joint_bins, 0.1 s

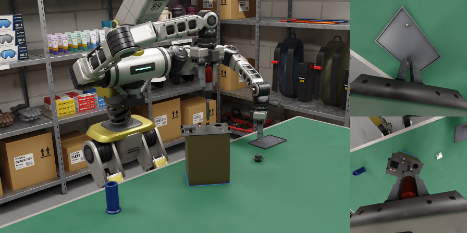R joints 118 3 -90 75 -63 98 -102, 412 47 1104, 0 -1 -100, 9 100 -1, 33. L joints 51 85 -73 106 -99 70 53, 343 434 789, 0 0 -100, 52 -86 0, 10. Torso joints 370. Base. Camera 1397 -947 1420, -73 62 -30, 66 75 -4

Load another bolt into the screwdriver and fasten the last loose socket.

127 128 128 130 127 127 129 53 128 128 128 128 128 128 128 24 128 128 128 128
